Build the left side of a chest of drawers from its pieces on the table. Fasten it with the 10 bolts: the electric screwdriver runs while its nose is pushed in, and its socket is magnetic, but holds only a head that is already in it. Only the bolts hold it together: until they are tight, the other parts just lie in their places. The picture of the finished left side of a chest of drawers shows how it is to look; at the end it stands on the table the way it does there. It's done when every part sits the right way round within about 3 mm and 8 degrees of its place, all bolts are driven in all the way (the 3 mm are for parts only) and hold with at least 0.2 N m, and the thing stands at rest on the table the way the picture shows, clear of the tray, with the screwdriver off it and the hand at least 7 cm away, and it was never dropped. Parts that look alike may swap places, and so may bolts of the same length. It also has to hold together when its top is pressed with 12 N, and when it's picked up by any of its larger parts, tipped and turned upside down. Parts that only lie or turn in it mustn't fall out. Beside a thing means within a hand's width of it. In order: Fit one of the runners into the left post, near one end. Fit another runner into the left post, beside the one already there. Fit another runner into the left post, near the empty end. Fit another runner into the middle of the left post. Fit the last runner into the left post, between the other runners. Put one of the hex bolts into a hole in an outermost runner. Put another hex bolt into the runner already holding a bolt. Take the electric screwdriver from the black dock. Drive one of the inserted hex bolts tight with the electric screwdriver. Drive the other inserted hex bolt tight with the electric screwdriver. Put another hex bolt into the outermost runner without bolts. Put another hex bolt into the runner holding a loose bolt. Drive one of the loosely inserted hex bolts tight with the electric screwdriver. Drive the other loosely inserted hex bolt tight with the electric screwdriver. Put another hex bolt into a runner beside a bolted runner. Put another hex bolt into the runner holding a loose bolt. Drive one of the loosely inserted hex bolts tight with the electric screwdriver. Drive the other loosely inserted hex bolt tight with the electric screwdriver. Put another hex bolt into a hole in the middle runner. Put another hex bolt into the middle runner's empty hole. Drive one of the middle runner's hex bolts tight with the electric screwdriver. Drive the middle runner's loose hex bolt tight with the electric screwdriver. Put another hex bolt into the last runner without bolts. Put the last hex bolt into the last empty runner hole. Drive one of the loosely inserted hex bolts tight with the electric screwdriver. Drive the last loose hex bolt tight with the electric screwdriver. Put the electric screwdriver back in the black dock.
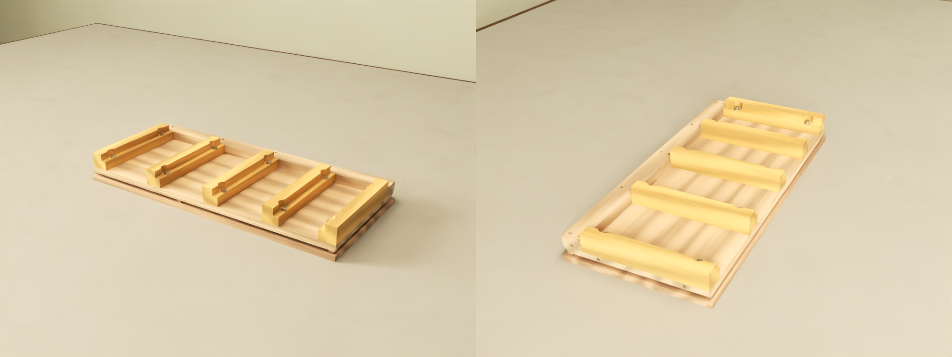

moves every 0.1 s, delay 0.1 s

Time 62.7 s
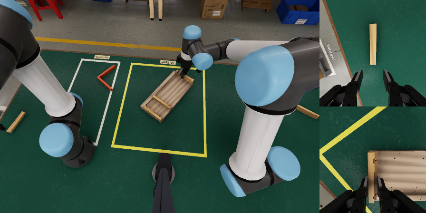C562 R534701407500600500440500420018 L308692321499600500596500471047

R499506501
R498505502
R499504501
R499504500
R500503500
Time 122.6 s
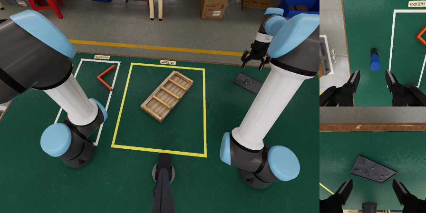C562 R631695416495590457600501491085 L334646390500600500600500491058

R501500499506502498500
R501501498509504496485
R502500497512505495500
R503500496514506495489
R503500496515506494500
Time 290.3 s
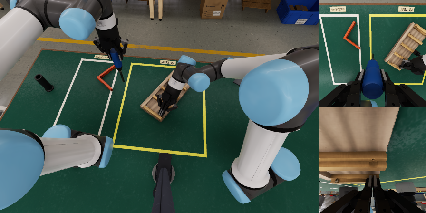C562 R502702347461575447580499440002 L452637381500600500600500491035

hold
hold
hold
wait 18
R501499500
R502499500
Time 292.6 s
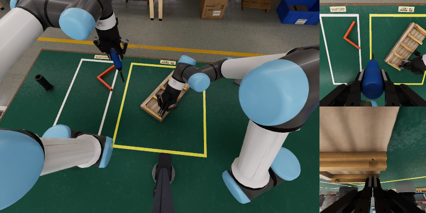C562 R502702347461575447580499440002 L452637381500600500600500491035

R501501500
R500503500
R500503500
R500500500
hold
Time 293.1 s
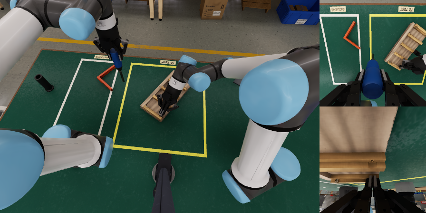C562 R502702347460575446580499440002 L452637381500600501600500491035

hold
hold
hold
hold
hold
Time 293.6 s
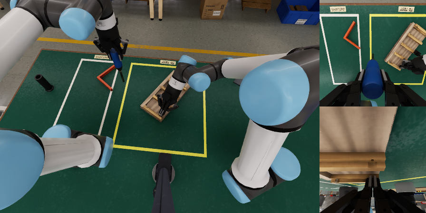C562 R502702347461575447580499440002 L452637381500600500600500491035

hold
hold
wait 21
R500499500
R500501499
R499503499
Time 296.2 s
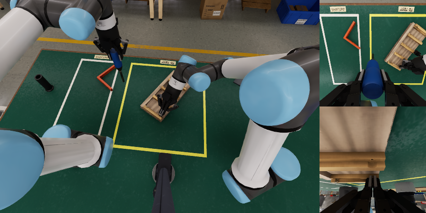C562 R502702347461575447580499440002 L452637381500600501600500491035

hold
R500500500
hold
hold
hold
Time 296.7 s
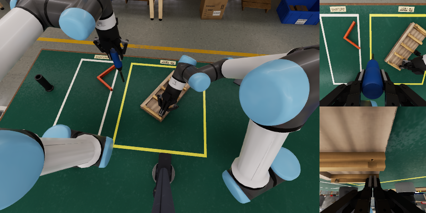C562 R502702347461575447580499440002 L452637381500600500600500491035

hold
hold
hold
hold
hold
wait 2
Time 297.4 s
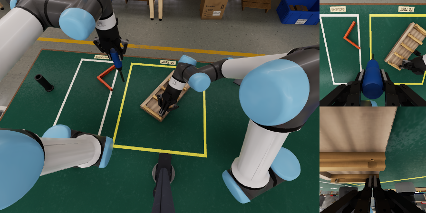C562 R502702347461575447580499440002 L452637381500600500600500491035

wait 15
R499499500
R499500500
R500503500
R500503500
hold
hold
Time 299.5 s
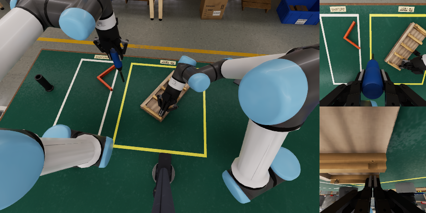C562 R502703347460575447580499440002 L452637381500600501600500491035

hold
hold
hold
R500501500
R500502500
hold
R500500500
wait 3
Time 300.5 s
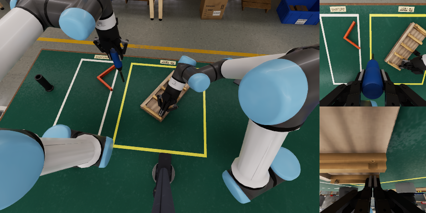C562 R502703347461575447580499440002 L452637381500600500600500491035

hold
hold
hold
hold
hold
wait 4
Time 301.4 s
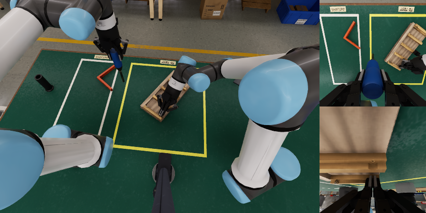C562 R502703347461575447580499440002 L452637381500600500600500491035

hold
hold
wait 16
R500500500500500500514
R500500500500500500508
hold
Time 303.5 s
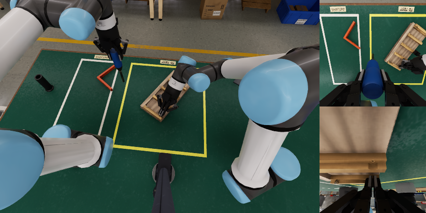C562 R502703347460575447580499440020 L452637381500600500600500491035

hold
hold
hold
R500500500500500500504
hold
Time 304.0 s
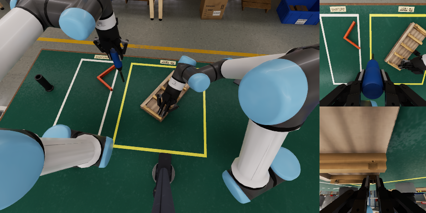C562 R502703347461575447580499440014 L452637381500600500600500491035

hold
R500499501
R501498502
R502496503 L503500497
R503493504 L508502493
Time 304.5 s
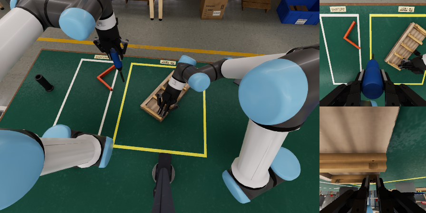C562 R502702348461575447580499440014 L452637381500600500600500491035

R503488504 L515505487
R502484504 L521508482
R500484506499500500500 L529509477
R498487508498500501495 L535510473
R497496509497500502500 L535512471
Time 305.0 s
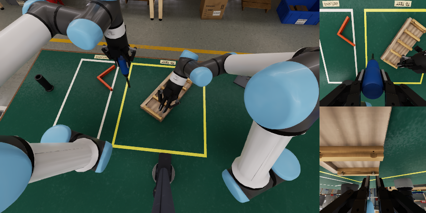C562 R503695350460574446580499440013 L464641372499600501600501491035

R496505510497500502500 L534514471
R496513508498500502500 L529516475
R496517506498500502500 L524517481
R498517504 L517517487
R499513501 L510517492
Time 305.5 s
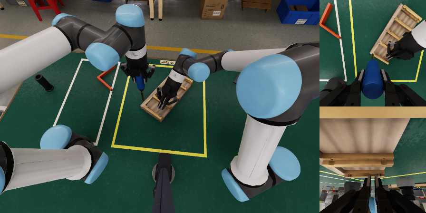C562 R501700355458570443580499440008 L480650359499600501600501491035

R500509500 L504515496
R500506500 L501511499
R500504500 L499507500
R500503500 L499503500
hold
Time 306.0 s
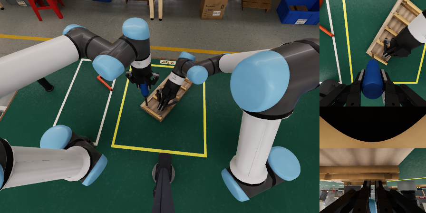C562 R501704355458570443580499440008 L482657357500600500600500491035

hold
hold
hold
hold
hold
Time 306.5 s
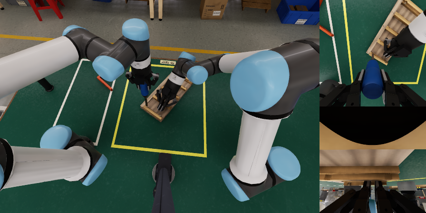C562 R501704355457570443580500440008 L482657357500600501600500491035

hold
hold
hold
hold
hold
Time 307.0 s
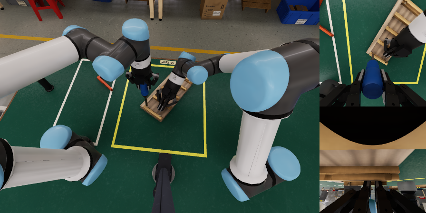C562 R501704355457570443580500440008 L482657357500600501600500491035

hold
hold
hold
hold
hold
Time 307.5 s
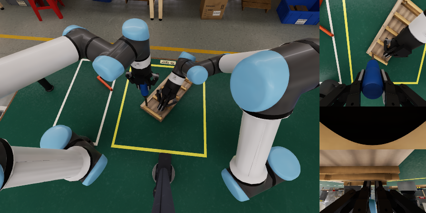C562 R501704355457570443580500440008 L482657357500600501600500491035

hold
hold
hold
hold
hold
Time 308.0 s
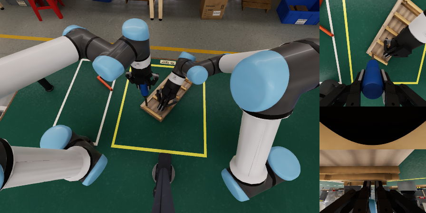C562 R501704355457570443580500440008 L482657357500600501600500491035

hold
hold
hold
hold
hold
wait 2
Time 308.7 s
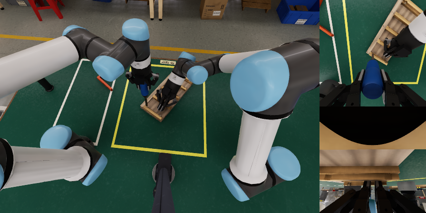C562 R501704355457570443580500440008 L482657357500600501600500491035

L500501500
L500503500
L500504500
L501505500
L501505500
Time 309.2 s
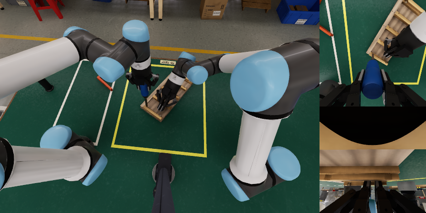C562 R501704355457570443580500440008 L482659357500600501600500491035

L500505500
hold
hold
L500503500
L500504500
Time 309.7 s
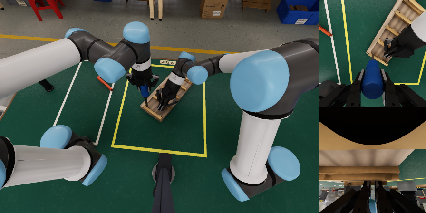C562 R501704355457570443580500440008 L482660357500600500600500491035

L499504499
L499504499
L500504499
L500504500
L499504500
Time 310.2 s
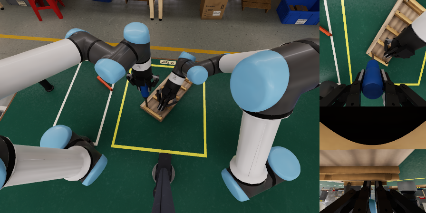C562 R501704355457570443580500440008 L482661357500600500600500491035

hold
hold
hold
hold
hold
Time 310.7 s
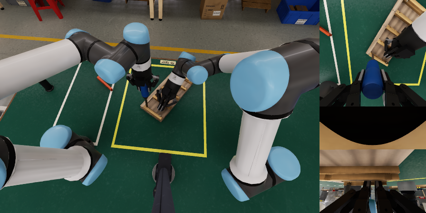C562 R501704355457570443580500440008 L482661357500600500600500491035

hold
L500504500
hold
L500504499
hold
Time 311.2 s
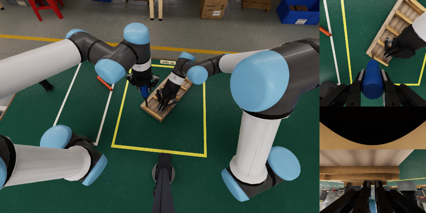C562 R501704355457570443580500440008 L482661357500600500600500491035

hold
L500504500
hold
L499504500
hold
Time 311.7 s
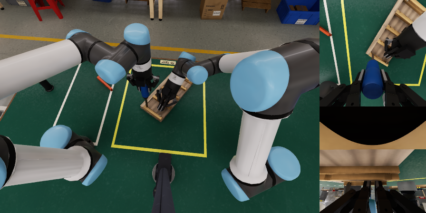C562 R501704355457570443580500440008 L482661357500600500600500491035

L500505500
hold
hold
L499504499
hold
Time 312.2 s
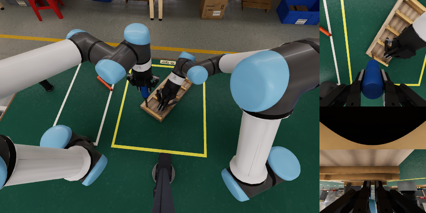C562 R501704355457570443580500440008 L482661357500600500600500491035

hold
L500504500
hold
hold
L500505500
